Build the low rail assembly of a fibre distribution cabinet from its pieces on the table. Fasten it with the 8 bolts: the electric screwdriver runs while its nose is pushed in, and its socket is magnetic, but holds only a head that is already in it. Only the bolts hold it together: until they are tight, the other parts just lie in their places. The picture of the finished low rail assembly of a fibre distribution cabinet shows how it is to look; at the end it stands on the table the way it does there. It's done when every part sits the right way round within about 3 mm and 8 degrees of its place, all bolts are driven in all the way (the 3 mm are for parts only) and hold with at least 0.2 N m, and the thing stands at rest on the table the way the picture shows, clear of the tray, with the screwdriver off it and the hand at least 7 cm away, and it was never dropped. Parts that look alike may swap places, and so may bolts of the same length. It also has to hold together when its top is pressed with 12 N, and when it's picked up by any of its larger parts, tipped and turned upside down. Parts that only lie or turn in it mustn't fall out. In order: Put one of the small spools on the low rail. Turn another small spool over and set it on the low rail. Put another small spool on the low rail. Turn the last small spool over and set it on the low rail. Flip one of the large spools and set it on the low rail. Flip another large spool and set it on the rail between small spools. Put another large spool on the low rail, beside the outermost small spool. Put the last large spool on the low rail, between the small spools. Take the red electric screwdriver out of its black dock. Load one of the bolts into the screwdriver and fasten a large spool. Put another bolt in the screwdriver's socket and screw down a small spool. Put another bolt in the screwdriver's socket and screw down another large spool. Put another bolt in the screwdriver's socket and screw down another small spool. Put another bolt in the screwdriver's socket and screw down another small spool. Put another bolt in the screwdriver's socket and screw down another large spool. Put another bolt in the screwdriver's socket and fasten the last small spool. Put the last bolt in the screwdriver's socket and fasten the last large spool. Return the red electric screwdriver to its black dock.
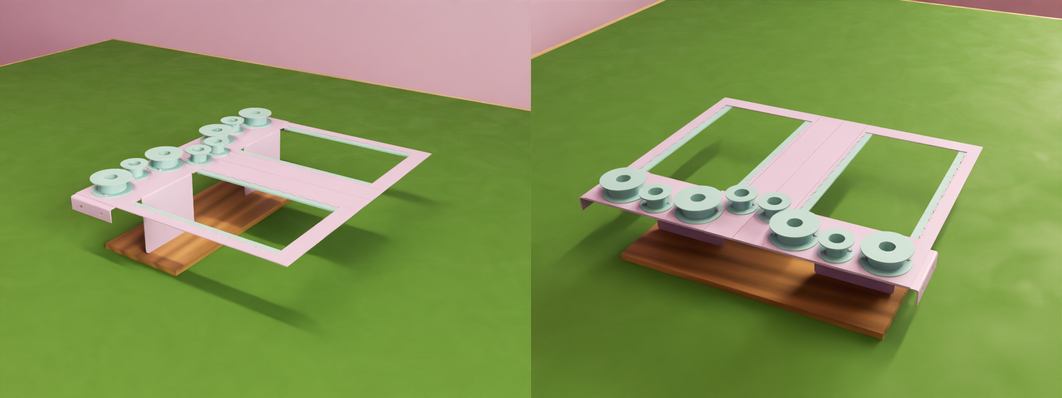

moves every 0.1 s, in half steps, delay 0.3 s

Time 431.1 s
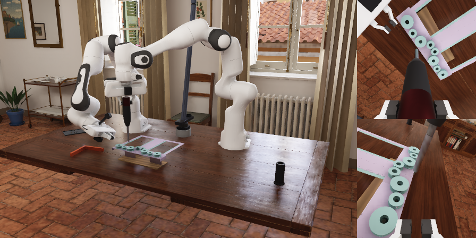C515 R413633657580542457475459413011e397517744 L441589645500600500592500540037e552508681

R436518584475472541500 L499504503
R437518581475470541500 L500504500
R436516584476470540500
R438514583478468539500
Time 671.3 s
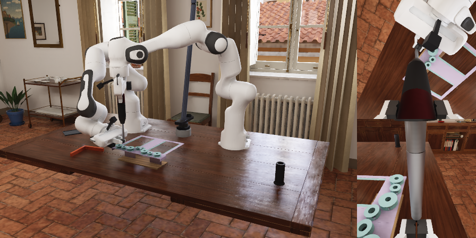C515 R436630630586522454453500412002e397528731 L436579631500600500501500600037e546513677

L500496500501538502500
L500496500501538502500
R500500500 L500498500500496500500
hold
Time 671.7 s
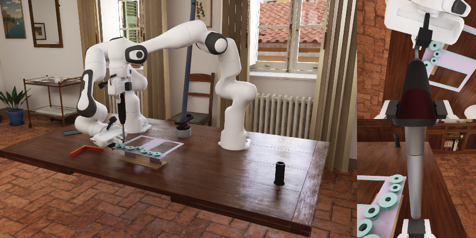C515 R436630631586522454453500412000e397528731 L436579631501600500531500595037e546513676

hold
hold
hold
hold
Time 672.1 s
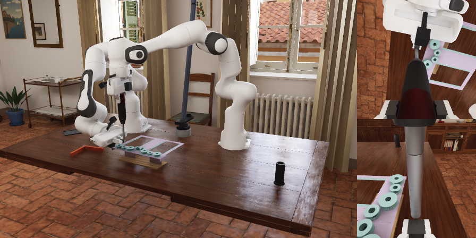C515 R436630631586522454453500412000e396528731 L436579631501600500529500596037e546513676

hold
hold
hold
hold
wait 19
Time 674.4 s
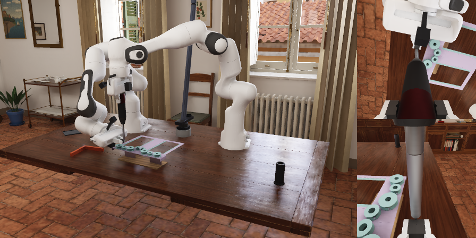C515 R436630631586522454453500412000e397528731 L436579631501600500529500596037e546513676

hold
hold
hold
hold
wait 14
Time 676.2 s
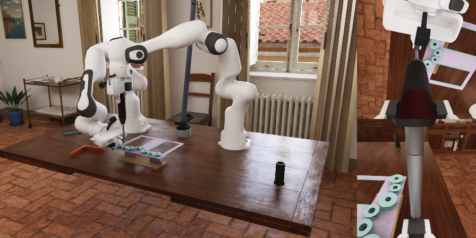C515 R436630631586522454453500412000e397528731 L436579631501600500529500596037e546513676

hold
hold
hold
hold
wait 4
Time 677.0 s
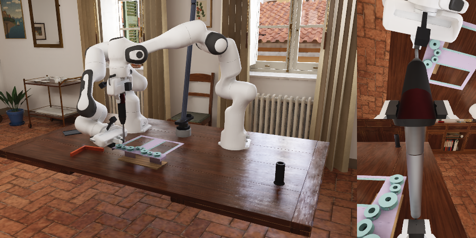C515 R436630631586522454453500412000e397528731 L436579631501600500529500596037e546513676

hold
hold
hold
hold
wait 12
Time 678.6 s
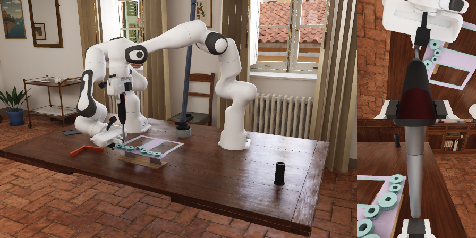C515 R436630631586522454453500412000e397528731 L436579631501600500529500596037e546513676

hold
hold
hold
hold
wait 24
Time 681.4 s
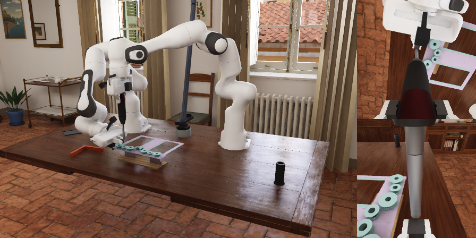C515 R436630631586522454453500412000e397528731 L436579631501600500529500596037e546513676

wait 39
R500500500500500500514
R500500500500500500511
hold
L500496500
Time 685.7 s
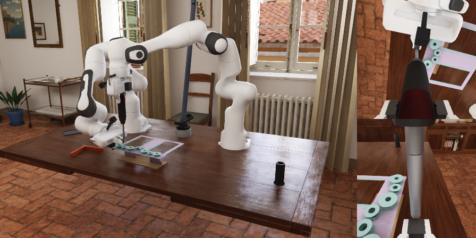C515 R436630631586522454453500412001e397528731 L436579631501600500529500596037e546513676

hold
R498500501
R495500503 L500494500
R490498507 L500490500
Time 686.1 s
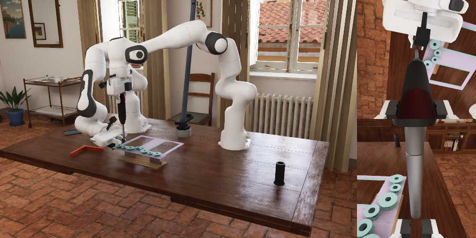C515 R436630631586522454453500412011e397528731 L436579631501600500529500596037e546513676

R484498508 L500488500
R476498511 L504488499
R468500514 L512490499
R465500516 L528496498
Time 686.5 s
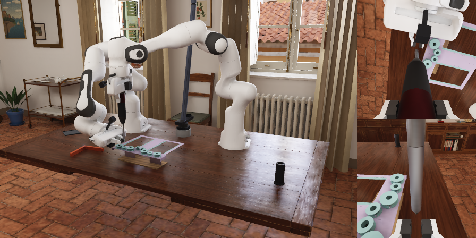C515 R434630632586522454453500412011e396527732 L436578631501600500529500596037e546513676

R465498519 L547504497
R469500519 L566514494
R471504515 L579522492
R484504508 L590526487
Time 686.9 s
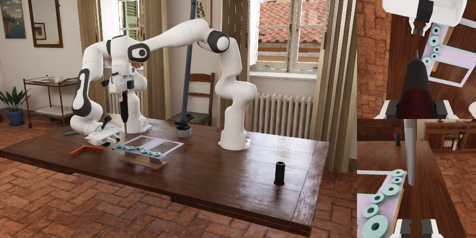C515 R426630636586522454453500412011e394526734 L444578630500600500529500596037e551510678

R495500503 L595524487
L590520487500498500500
L584520489
L569520492
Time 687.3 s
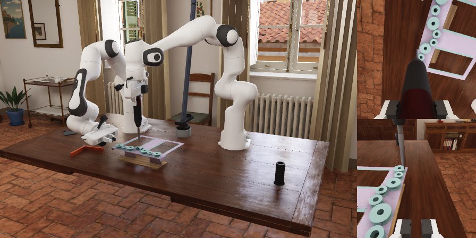C515 R423630637586522454453500412011e393526735 L460584628500600500529500596037e562504686

L552520494
L530516499
L516510499500500500500
L504506499
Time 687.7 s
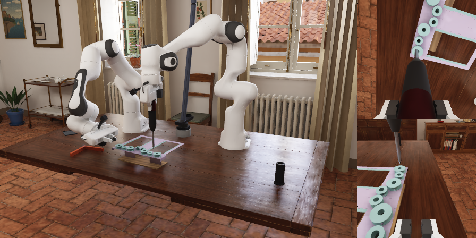C515 R423630637586522454453500412011e393526735 L476589626500600500529500596037e569501692

L500504500
L499502498
hold
L500498500
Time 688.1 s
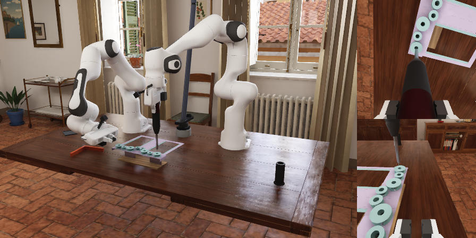C515 R423630637586522454453500412011e393526735 L478591626500600500529500596037e569501692

hold
hold
hold
hold
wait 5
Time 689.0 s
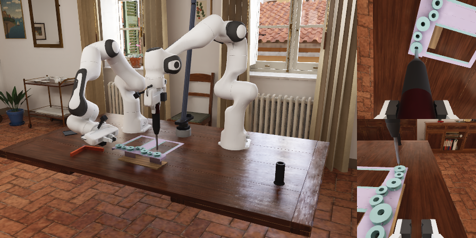C515 R423630637586522454453500412011e393526735 L477591626500600500529500596037e569501692

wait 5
L500500500
L498504501
L498506501
L500508500
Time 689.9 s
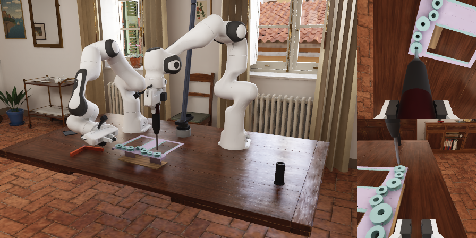C515 R423630637586522454453500412011e393526735 L477591626500600500529500596037e569501692

L500508500
L500510500
L500510500
L500512500
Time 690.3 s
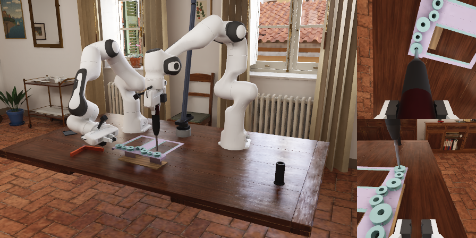C515 R423630637586522454453500412011e393526735 L477593626500600500529500596037e569501691

L500508500
L500506500
hold
hold
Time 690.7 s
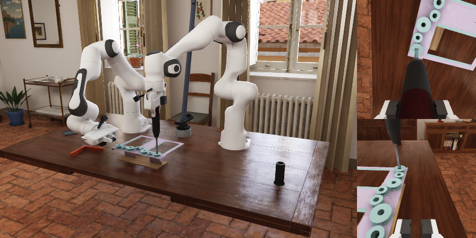C515 R423630637586522454453500412011e393526735 L477596626500600500529500596037e568501691

hold
hold
hold
hold
hold
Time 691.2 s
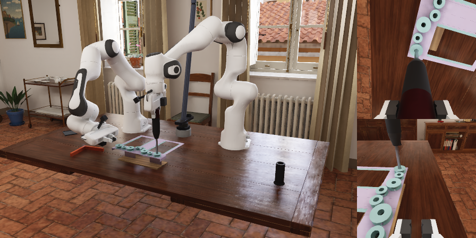C515 R423630637586522454453500412011e393526735 L477597626500600500529500596037e568501690

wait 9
L503496501
hold
L500498500
L500502500
L500504500
L500504500
L500504500
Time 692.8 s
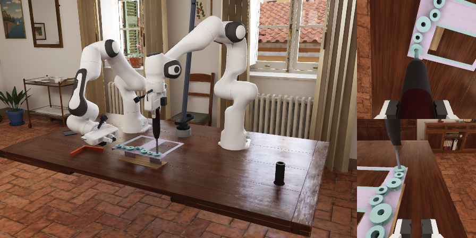C515 R423630637586522454453500412011e393526735 L477597626500600500529500596037e568501690

hold
hold
hold
hold
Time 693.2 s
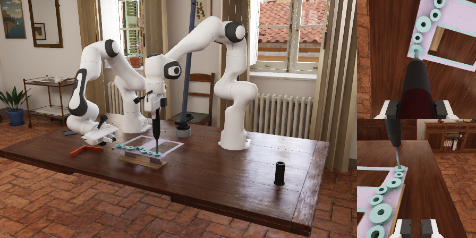C515 R423630637586522454453500412011e393526735 L477598626500600500529500596037e568501690

L500500500
hold
L500498500
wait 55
L500496500
L500494500
hold
L499494498
hold
hold
L500500500
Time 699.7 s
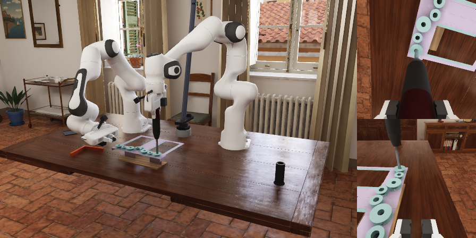C515 R423630637586522454453500412011e393526735 L477597626500600500529500596037e568501690

L500502500
L500502500
hold
hold
hold
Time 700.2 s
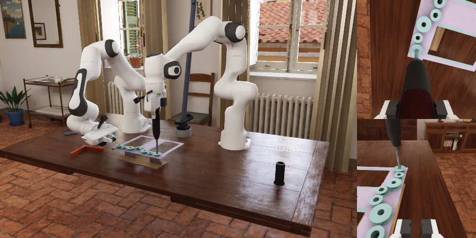C515 R423630637586522454453500412011e393526735 L477598626500600500529500596037e568501690

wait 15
R500500500500500500495
R504500499501498502500 L500498500
R512502499502496506500 L500500500
R523502499502490511500 L500502500
R535506498503486515500 L500504500
R547508497505482521500 L500508500
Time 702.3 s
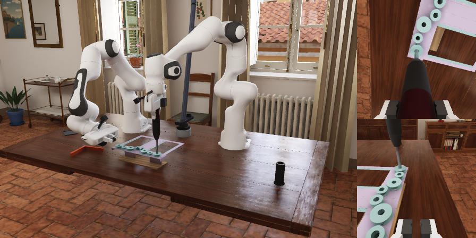C515 R424631637586524455454500411002e393526735 L477598626500600500529500596037e568501690

R557510498507478524500 L501508502
R560508496508474526500 L501506502
R560510496508474526500 L501506502
R560510496505474525500
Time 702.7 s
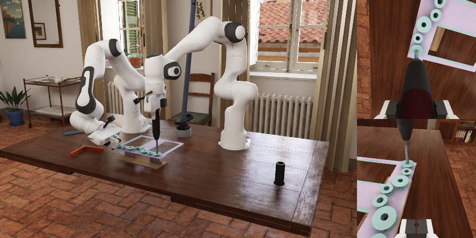C515 R434632637587537468466497406002e399525733 L477598626500600500529500596037e567502690

R558510497505476525500
R557512498506478520500 L500506500
R554514497506482515500
R545520499503488512500
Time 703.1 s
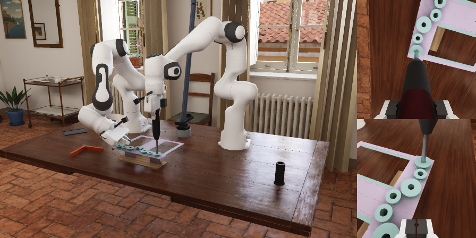C515 R446634636583554487486497401002e407525729 L477598626500600500529500596037e567502690

R538518499500494507500
R529518500499498503500
R522516500 L501508502
R512514499500500500500
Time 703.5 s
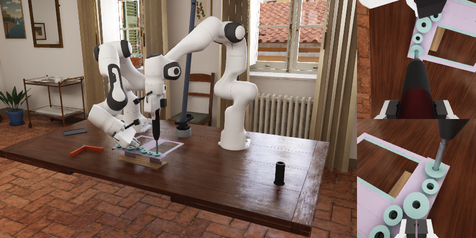C515 R456638636579562496496499400002e412527726 L477598626500600500529500596037e567502690

R502514499
R500512500
R500510500
R503506501
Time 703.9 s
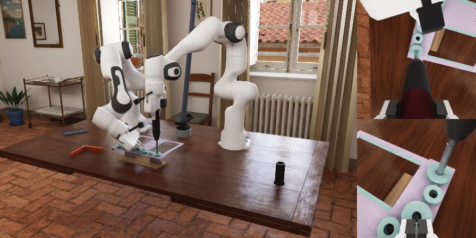C515 R459641635578562497496499400002e413529724 L477599626500600500529500596037e567502690

R501506502
hold
L502508499
hold
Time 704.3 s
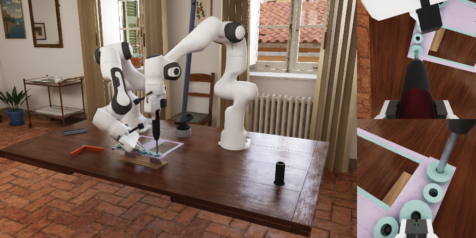C515 R459642635579562497496499400002e413529724 L477599626500600500529500596037e567502690

hold
hold
hold
hold
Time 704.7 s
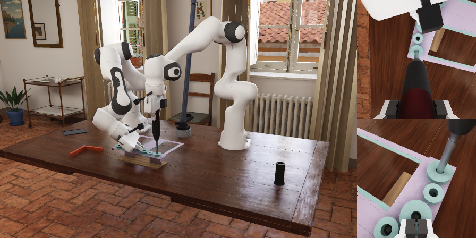C515 R459642635579562497496499400002e413529724 L477599626500600500529500596037e567502689

hold
hold
hold
hold
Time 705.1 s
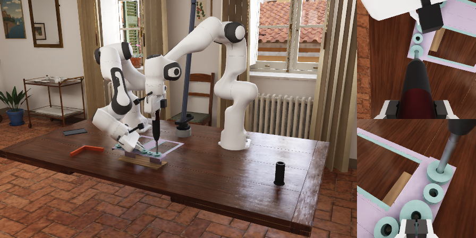C515 R459642635579562497496499400002e413529724 L477599626500600500529500596037e567502689

L501506502
hold
hold
L500506500
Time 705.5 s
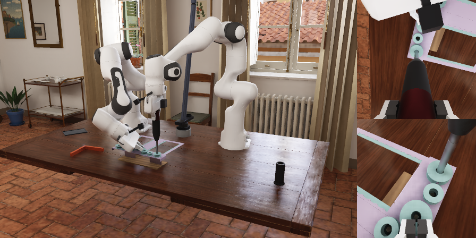C515 R459642635579562497496499400002e413529724 L477599626500600500529500596037e567502690

hold
hold
hold
hold
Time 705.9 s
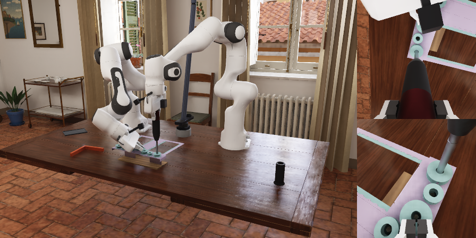C515 R459642635579562497496499400002e413529724 L477599626500600500529500596037e567502689

hold
hold
hold
L501506502
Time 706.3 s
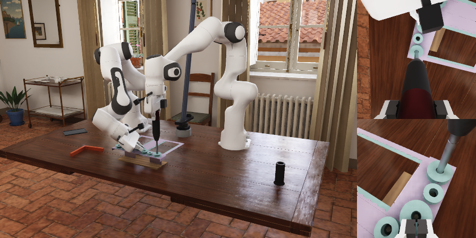C515 R459642635579562497496499400002e413529724 L477599626500600500529500596037e567502689

hold
hold
hold
L500506500
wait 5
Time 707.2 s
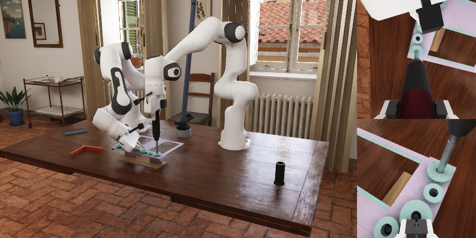C515 R459642635579562497496499400002e413529724 L477599626500600500529500596037e567502689

hold
hold
hold
hold
